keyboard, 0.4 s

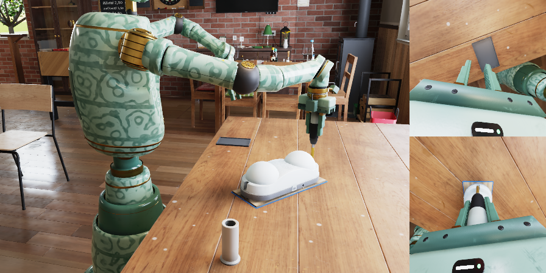R 367 373 1136, 1 100 0, 72 0 -69, 30. L 135 345 1564, 23 94 -25, -73 0 -69, 31. Base. Camera 542, -1 32 95, 100 2 0

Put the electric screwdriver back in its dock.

R> r18 s1 x30
